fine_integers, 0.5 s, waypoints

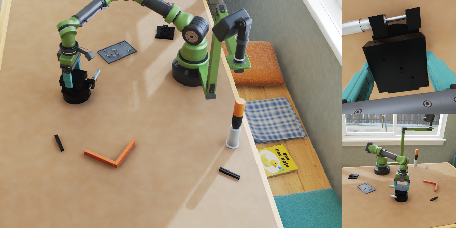R 483 93 96, 0 -1 -100, 35 94 -1, 82. Camera 364 1585 1354, -13 -70 -70, -99 14 4
48348,9335,9640,-5565,-30885,92,8171

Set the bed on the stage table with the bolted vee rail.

48047,9459,8239,-5553,-30888,96,7170
